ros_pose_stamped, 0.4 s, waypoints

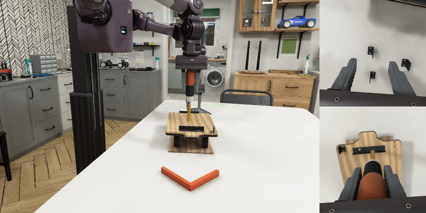R 510 -273 249, 0 -1 -100, -98 -19 0, 34. L 478 86 96, 3 -4 -100, -96 -28 -1, 50. Base. Camera 633 -1108 395, -27 93 -25, 96 28 1
right_pose: {position: {x: 0.5097, y: -0.2729, z: 0.2493}, orientation: {x: 0.773, y: -0.635, z: 0.002, w: 0.004}}
right_gripper: {position: 0.0345}
left_pose: {position: {x: 0.4778, y: 0.0858, z: 0.0956}, orientation: {x: 0.799, y: -0.601, z: 0.022, w: 0.007}}
left_gripper: {position: 0.0500}
base: {forward: 0.0000, left: 0.0000, turn_left: 0.000}

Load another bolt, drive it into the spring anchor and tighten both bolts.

right_pose: {position: {x: 0.5095, y: -0.2725, z: 0.2503}, orientation: {x: 0.773, y: -0.635, z: 0.002, w: 0.004}}
right_gripper: {position: 0.0004}
left_pose: {position: {x: 0.4772, y: 0.0864, z: 0.0926}, orientation: {x: 0.796, y: -0.606, z: 0.003, w: 0.000}}
base: {forward: 0.0000, left: -0.0001, turn_left: 0.000}
